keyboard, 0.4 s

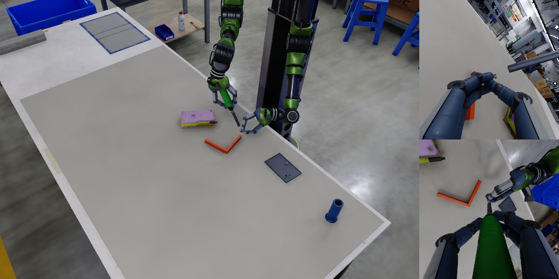R 82 986 1147, 41 90 -17, 91 -41 4, 15, tips 0 -16 145, 12 15 146, -12 16 146. L 154 1130 1131, -82 31 -47, -54 -66 51, 0, tips 0 0 142, 12 -1 144, -12 -1 144. Base. Camera 1995, 0 73 69, 100 0 0

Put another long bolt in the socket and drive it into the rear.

R> d4 f14 x15
